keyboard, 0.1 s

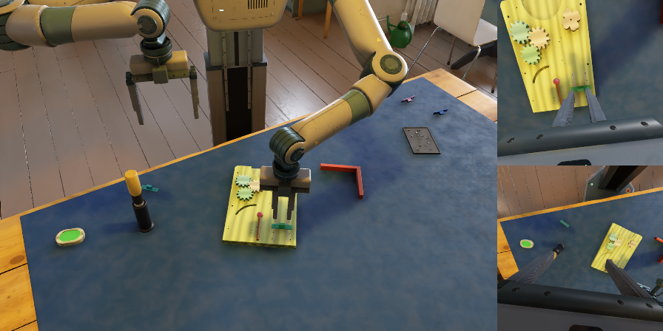R -207 627 835, 0 100 0, 99 0 17, 128. L 92 899 734, 0 100 1, 100 0 -9, 28. Base. Camera 1736, 0 69 72, 100 0 0

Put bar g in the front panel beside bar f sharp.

B 0 1 0.2
